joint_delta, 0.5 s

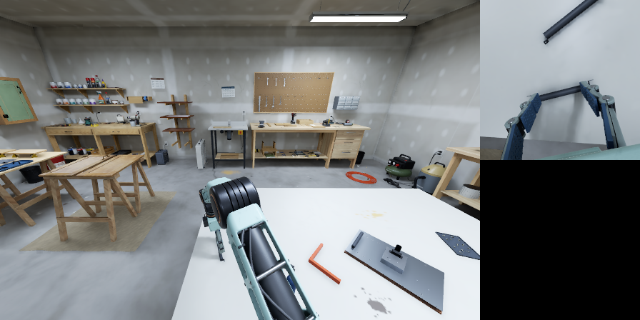R joints -29 54 -6 72 -3 56 100, 595 233 53, 4 -12 -99, -96 -29 0, 82. Torso joints 304. Base. Camera 13 135 718, 93 0 -37, 0 -100 0

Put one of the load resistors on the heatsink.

R363576395424397586632556 B500500500
